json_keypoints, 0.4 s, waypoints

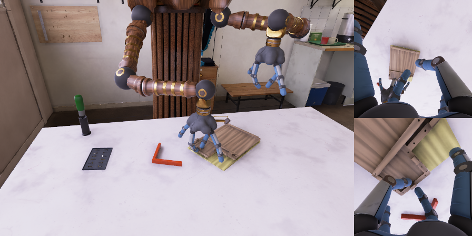R 702 -42 39, -1 -2 -100, 55 -83 1, 19, tips 0 -19 178, 123 0 173, 0 19 178, -124 0 173. L 598 291 287, 0 0 -100, 0 100 0, 26, tips 0 23 179, 146 0 157, 0 -23 179, -146 0 158. Base. Camera 1467 -303 629, -86 17 -48, 19 98 1
{"right": {"points": [702.8, -39.0, 158.8, 691.1, -25.5, 38.6, 712.3, -57.7, 39.1], "thumb": [0.0, -18.6, 178.0], "index": [122.7, -0.1, 173.0], "middle": [0.0, 19.5, 177.8], "ring": [-123.9, 0.0, 173.3]}, "left": {"points": [598.6, 291.7, 407.4, 598.1, 314.1, 287.3, 598.1, 268.3, 287.4], "thumb": [0.0, 22.5, 178.6], "index": [146.1, 0.4, 157.3], "middle": [0.1, -22.9, 178.8], "ring": [-145.7, 0.1, 157.7]}, "base": [0.0, 0.0, 0.000]}

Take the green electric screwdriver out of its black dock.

{"right": {"points": [702.0, -39.8, 161.1, 688.6, -23.2, 40.8, 713.5, -61.1, 41.4], "thumb": [0.0, -22.7, 178.5], "index": [143.2, -0.1, 159.4], "middle": [0.0, 23.0, 178.6], "ring": [-144.8, 0.0, 158.3]}, "left": {"points": [598.3, 291.2, 407.0, 597.8, 313.6, 286.9, 597.9, 268.0, 287.1], "thumb": [0.0, 22.2, 178.8], "index": [146.2, 0.4, 157.2], "middle": [0.1, -23.0, 178.8], "ring": [-145.6, 0.1, 158.4]}, "base": [0.9, 0.0, 0.000]}
